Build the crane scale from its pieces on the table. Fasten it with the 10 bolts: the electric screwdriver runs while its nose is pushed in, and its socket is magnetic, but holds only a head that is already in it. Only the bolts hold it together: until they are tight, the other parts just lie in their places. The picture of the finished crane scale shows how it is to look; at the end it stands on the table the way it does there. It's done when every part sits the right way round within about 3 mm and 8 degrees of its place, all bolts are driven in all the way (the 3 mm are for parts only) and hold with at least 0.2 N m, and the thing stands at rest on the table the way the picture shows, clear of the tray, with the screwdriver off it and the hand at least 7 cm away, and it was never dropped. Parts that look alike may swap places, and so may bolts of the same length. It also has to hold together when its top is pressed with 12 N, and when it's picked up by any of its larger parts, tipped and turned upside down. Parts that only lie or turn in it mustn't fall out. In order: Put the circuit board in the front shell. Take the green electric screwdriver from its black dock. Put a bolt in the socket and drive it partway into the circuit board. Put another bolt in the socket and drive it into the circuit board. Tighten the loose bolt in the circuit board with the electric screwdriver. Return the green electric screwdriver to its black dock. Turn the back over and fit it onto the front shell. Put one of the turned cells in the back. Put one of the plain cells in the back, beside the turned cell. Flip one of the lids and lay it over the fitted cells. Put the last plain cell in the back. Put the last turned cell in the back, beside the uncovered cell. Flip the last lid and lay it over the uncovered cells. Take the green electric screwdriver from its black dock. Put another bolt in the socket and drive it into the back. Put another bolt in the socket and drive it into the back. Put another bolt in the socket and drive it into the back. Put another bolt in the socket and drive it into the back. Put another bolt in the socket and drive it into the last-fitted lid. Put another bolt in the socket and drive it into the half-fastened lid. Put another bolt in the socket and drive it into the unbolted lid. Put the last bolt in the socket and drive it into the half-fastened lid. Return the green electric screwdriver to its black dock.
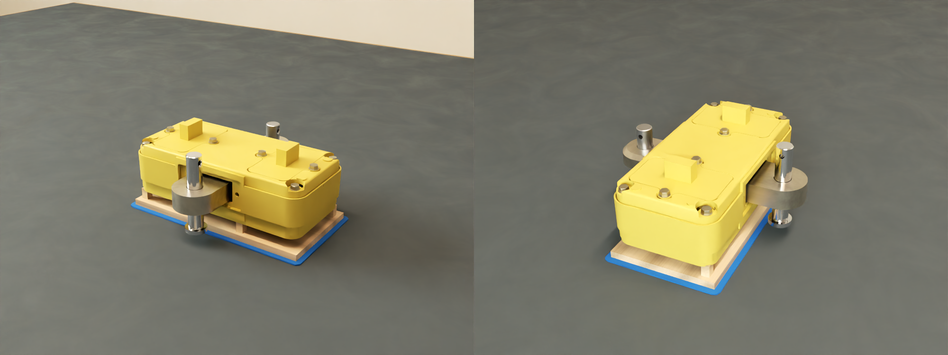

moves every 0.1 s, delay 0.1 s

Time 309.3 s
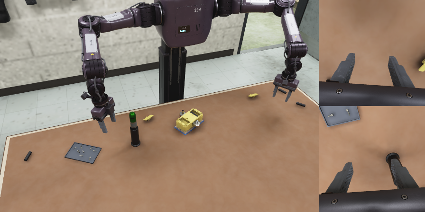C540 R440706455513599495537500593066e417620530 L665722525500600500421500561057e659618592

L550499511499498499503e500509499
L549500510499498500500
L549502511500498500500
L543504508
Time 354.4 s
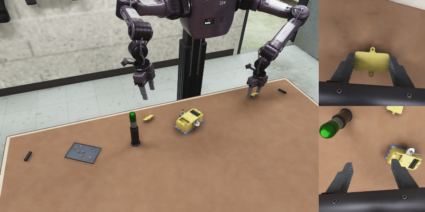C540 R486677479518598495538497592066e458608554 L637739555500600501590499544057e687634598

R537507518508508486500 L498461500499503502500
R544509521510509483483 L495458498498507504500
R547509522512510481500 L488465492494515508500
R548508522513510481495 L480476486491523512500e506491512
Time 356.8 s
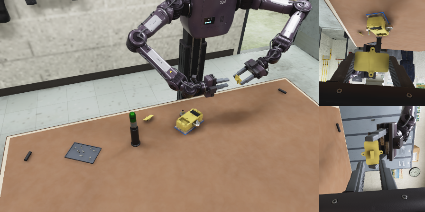C540 R586693524595500532500400500024e468645546 L599694528418549471533499406057e693632611

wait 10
R501499502500500500503
R506499504
R513499506500501500497
R519499508
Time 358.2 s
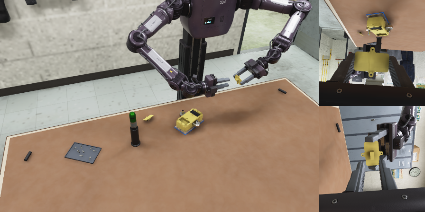C540 R587693524595500531500400500027e468645546 L599694528418549471533499406057e693632611

R521500508500501501492
R519500508
R516499507
R512499505
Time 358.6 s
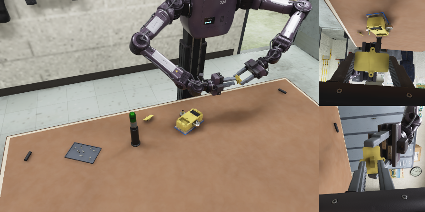C540 R596693527595501530500400500019e472648544 L599694528418549471533499406057e693632611

R507499503
R503499501
hold
hold
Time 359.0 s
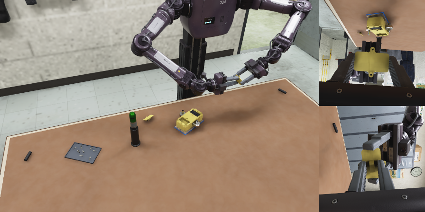C540 R599693528595501530501400500019e474649543 L599694528418549471533499406057e693632611

hold
hold
R500499501500500500481
hold
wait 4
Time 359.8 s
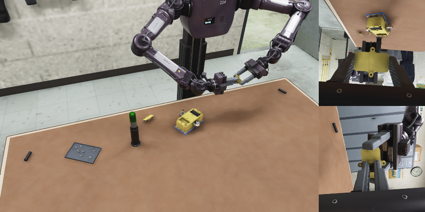C540 R599693528595501530501400500007e474649543 L599694528418549471533499406057e693632611

hold
hold
hold
hold
hold
hold
L499499501500500500514
L499499501500500500511
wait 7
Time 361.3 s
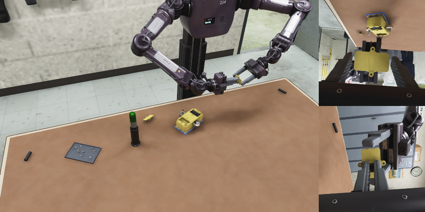C540 R599693528595501530501400500007e474649543 L598694528418549471533499406068e693632611

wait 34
L504497503
L511493505
L519490507500500499500
L525491509501499498500
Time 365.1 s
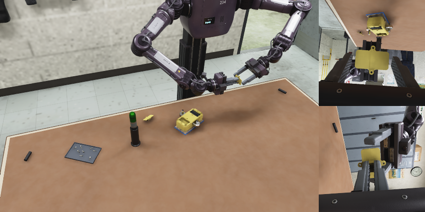C540 R599693528595501530501400500007e474649543 L601693529418549471533499406068e693631613

L531494511504497496500
L538500512508495493500
L544505512510493490500
L547508513511492489500
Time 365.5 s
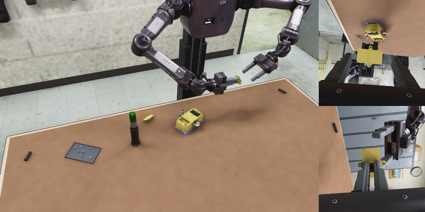C540 R599693528595501530501400500007e474649543 L615691533423556470538503407068e696627622

L548509514511492488500
L549510514511492487500e501490510
Re502499497 L550510514511491487500
R499499501 L550509513511490487500
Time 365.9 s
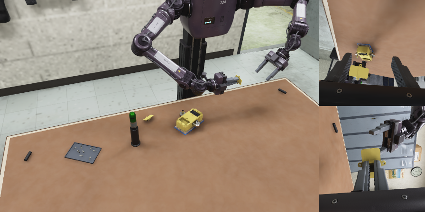C540 R599693528595501530501400500007e474649543 L636695539437573472550510414068e697623630

L550509513511490487500
L551509513510490487500
L550508513509490487500
L549509514509489487500
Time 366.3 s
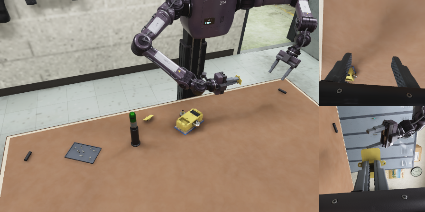C540 R599693528595501530501400500007e474648542 L658699544456587477564512424068e697622634

L549509515508489486500e500495500
L549508515508489486500
L545507514507489487500
L539506512506491489500
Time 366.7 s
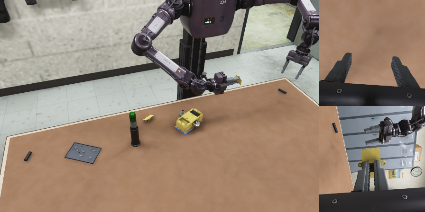C540 R599693528595501530501400500007e474648542 L680702550478596482578507437068e697620635

L530504509505494492500
L519502506503496494500
L510501503502497496500
hold
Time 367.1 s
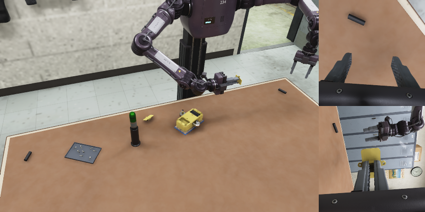C540 R599693528595501530501400500007e474648542 L694705554491599488584501446068e697621635

hold
L499499501
hold
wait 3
R493500499
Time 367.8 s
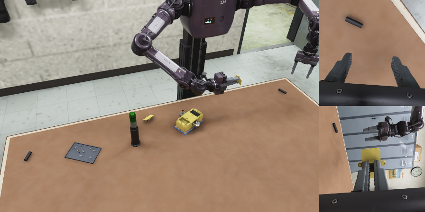C540 R599693528595501530501400500007e474648542 L695705554493599489585500447068e697620634

R484500496
R475503493498499503500
R470508490493499510500
R468514488488498518500
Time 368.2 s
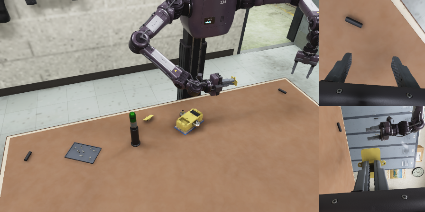C540 R591694526595505531505400503007e471646544 L695705554493599489585500447068e697620634

R466520486483497526500
R464523484480496531500
R463524484480495532500
R462524484480493533500e508470490
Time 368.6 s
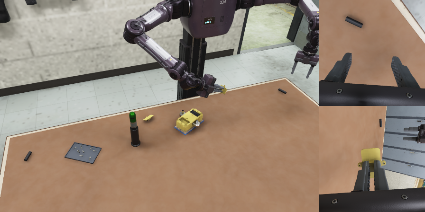C540 R577703519583548527541413529007e465632545 L695705554493599489585500447068e697620634

R461523483481492534500 Le500498497
R460522481482492534500
R459521481483490535500
R460520482485490534500
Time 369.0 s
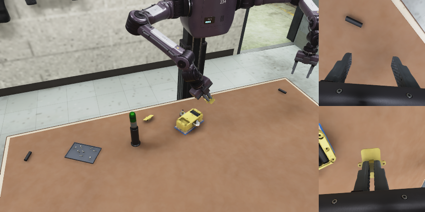C540 R559713511546587516570453555007e470619540 L695705554493599489585500447068e697620634

R464515483487491531500
R470511487489492525500
R480506491493495517500e521501490
R489503496496497509500
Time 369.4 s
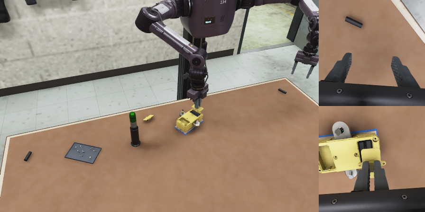C540 R545719504506600502572494569007e483613533 L695705554493599489585500447068e697620634

R495502499498499504500
hold
hold
hold
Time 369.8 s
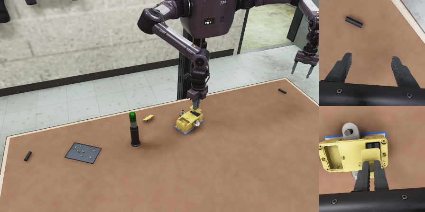C540 R544720503500600500572500570007e485614532 L695705554493599489585500447068e697621635

hold
hold
R499499501
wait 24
R499502501
R500506503
R500510504
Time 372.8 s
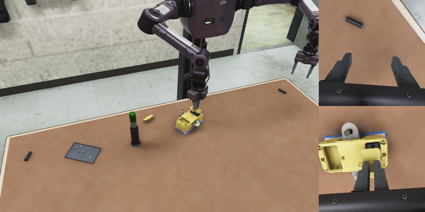C540 R544721503500600500572500570007e486614532 L695705554493599489585500447068e697621635

R499512503
R499512503
R499509502
R499506501
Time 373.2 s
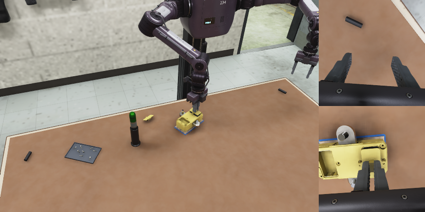C540 R544726504500600500572500570007e486617531 L695705554493599489585500447068e697621635

R499505501
R499504501
hold
hold
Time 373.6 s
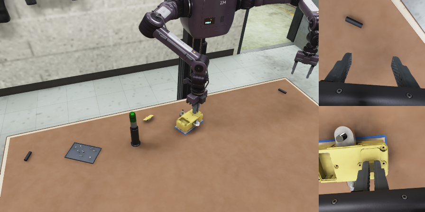C540 R544728504500600500572500570007e487618531 L695705554493599489585500447068e697621635

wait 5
R499500501
R500501501
R500502501
R499502501
R499502501 L499499501
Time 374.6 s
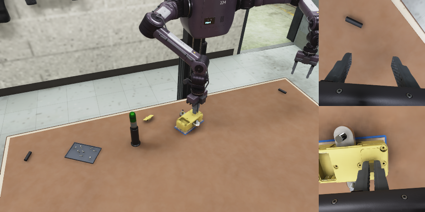C540 R544729504500600500572500570007e487618531 L695705554493599489585500447068e697621635

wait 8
R499501501
R499500501500500500514
R499500501500500499511
hold
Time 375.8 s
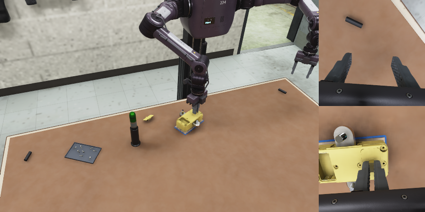C540 R544729504500600500572500570007e487618531 L695705555493599489585500447068e697621634

R499500501500500500500
hold
hold
hold
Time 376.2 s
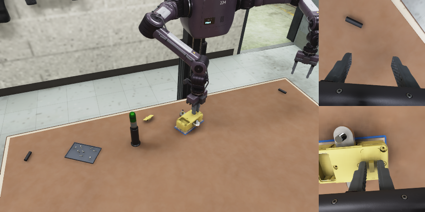C540 R544729504500600500572500570018e487619531 L695705555493599489585500447068e697621635

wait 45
R499495501 L497501503500502500500
R498488500 L495505505501503499497
R490478495500498499500 L491511511502506498507
R479470490499496498500 L486517517503510497504
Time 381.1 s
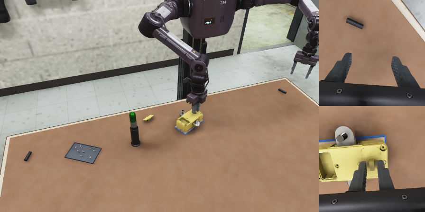C540 R544727504500600500572500570018e486617531 L694706555493599489584500445068e697621635

R476462488498493497500 L481523522504513496500
R479456490498490497500e478482517 L477528525505516496490e500502497
R483454491497488497500 L479531524504515496495
R484454491497488496500 L485530518503512497500
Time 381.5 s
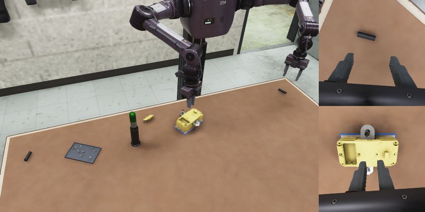C540 R535711499505600498564499577018e475611538 L686716564497600497572500430057e697622636

R484454492498488496500 L492525512502507498500
R483456492498488496500e485488515 L497518506501503499500
R485460492498489497500 L499510502
R487464493498490497500
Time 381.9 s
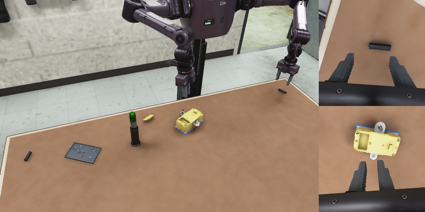C540 R528690495512599495548499587018e466606547 L682727570500600500563500422060e697624633

R490474496498492498500
R494482498498495499500
R497491500
hold
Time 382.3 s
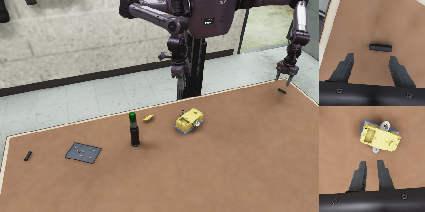C540 R524678493516599494538500593018e462604551 L682728570500600500563500422060e697624633

R499499501
hold
hold
hold
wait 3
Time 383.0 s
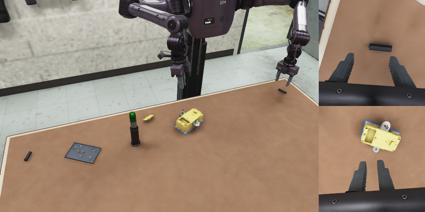C540 R524678493516599494537500593018e462604551 L682728570500600500563500422060e697624633

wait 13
L502503500
L504507498500501500503
L506513496
L509519495500501500500
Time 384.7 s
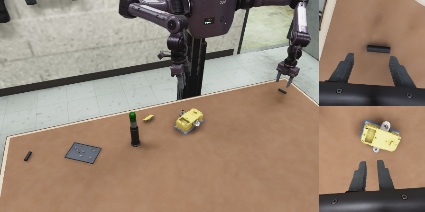C540 R524678493516599493537500593018e462604551 L684731569500600500562500422060e697624632

L507520496
L503516498500501500495
L501511499
L500507500
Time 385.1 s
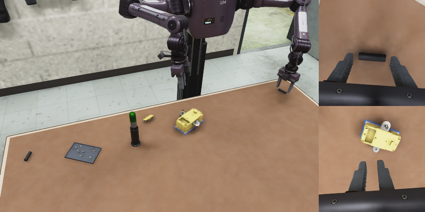C540 R524678493516599494537500593018e462604551 L686739567499600501561501421063e697626627

L500504501499500499505
L499501501500500500514
L499500501500500500500
hold
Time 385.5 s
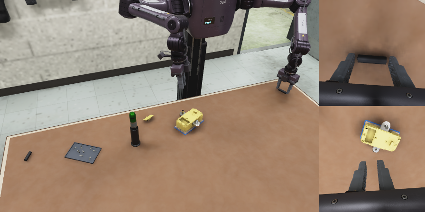C540 R524678493516599493537500593018e462604551 L686741567500600501561501421058e697627626

hold
hold
L500499501500500500485
hold
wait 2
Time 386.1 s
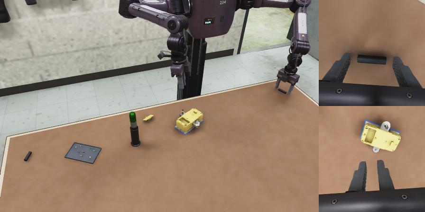C540 R524678493516599494537500593018e462604551 L686741567500600500561500421073e697627626

hold
L499499501500500500492
hold
L500499500500500500492
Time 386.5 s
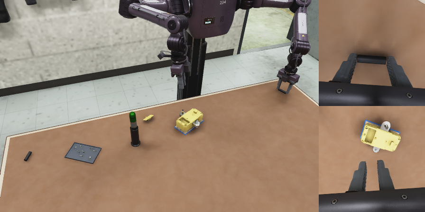C540 R524678493516599494537500593018e462604551 L686741567500600500561500421052e697627626

hold
L499499501500500500492
hold
hold
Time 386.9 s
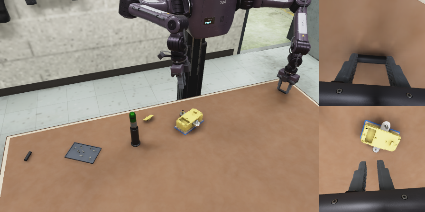C540 R524678493516599494537500593018e462604551 L686741567500600501561501421048e697627626

hold
hold
hold
L500500501
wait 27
L500497501
L500491501
L500483499
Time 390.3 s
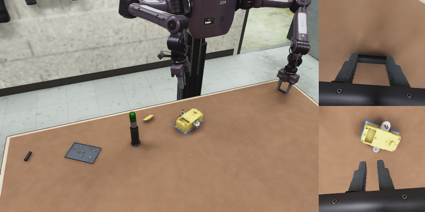C540 R524678493516599494537500593018e462604551 L686740567500600501561501421048e697627626

L501475497
L503468493
L506464487500499500500
L509468479500498500500
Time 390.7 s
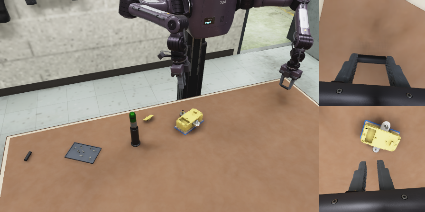C540 R524678493516599493537500593018e462604551 L687730565500600500561500421048e697624629

L514478469500496500500
R500500500 L516489464501495500500
L515496464501494500500
L512499469500495499500
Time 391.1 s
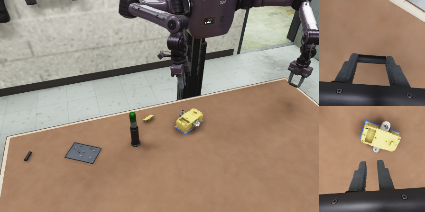C540 R524678493516599493537500593018e462604551 L693720552499600501565501424048e696622620

L508499480499496499500e493498477
R499498502500500499500 L505499491
L502499497
L500500500
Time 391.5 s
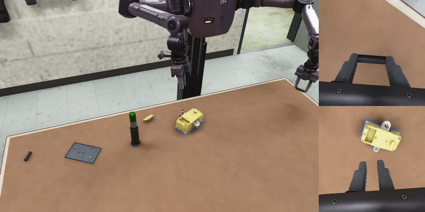C540 R524678492516598494537500593018e462603551 L697720542500600501570501428048e693621610

R500500501
hold
hold
B500499500
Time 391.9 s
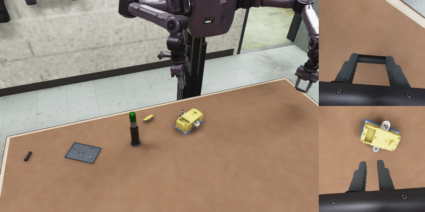C540 R524678493516598494537500593018e462603551 L697720542500600501569500428048e693622610

B500496500
B500491500
B500485500
B500479500
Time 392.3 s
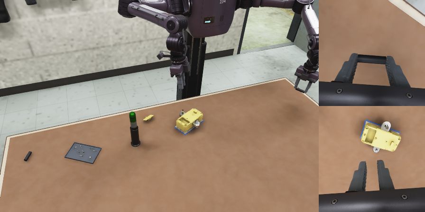C540 R523678492516598494537500593018e460603550 L696720542500600501569500428048e691622609

B500473500
B500468500
B500463500
B500459500
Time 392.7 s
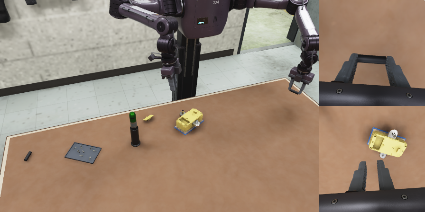C540 R511678489516598494537500593018e449603547 L685720538500600501569500428048e680622606

B500455500
B500450500
B500446500
B500443500
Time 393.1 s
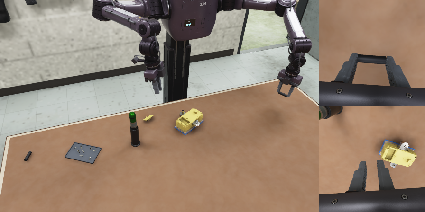C540 R493678482516598494537500593018e430603541 L666720532500600501569500428048e662622600

B500441499
B500437499
B500435500
B501434500
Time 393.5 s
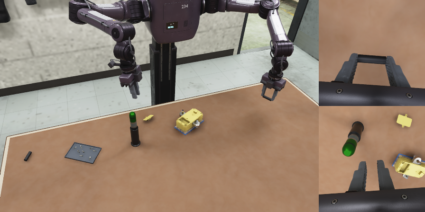C540 R467678474516598494538500593018e405603533 L641720523500600501569500428048e637622591

B501433500
B500432500
B500431500
B500431499
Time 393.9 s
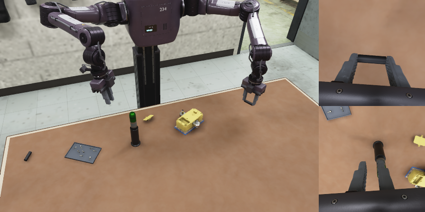C540 R439678465516598494537500593018e377603523 L613720514500600501569500428048e608622582

B500432500
B500434500
B500435500
B500437500
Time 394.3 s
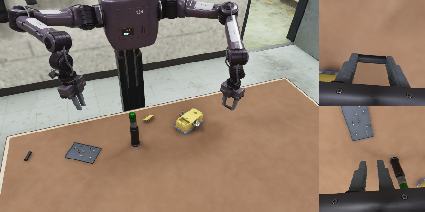C540 R410678455517598494538500593018e349603514 L584720505500600501569500428048e580622572

B500439500
B500442499
B500446500
B500450500
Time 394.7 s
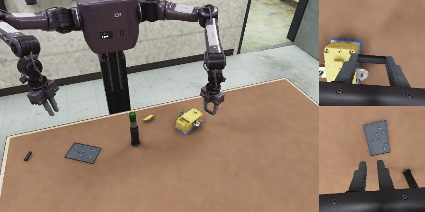C540 R384678447516598494538500593018e323603505 L558720496500600501569500428048e554622564

B500453500
B501458500
B501463500
B500467500
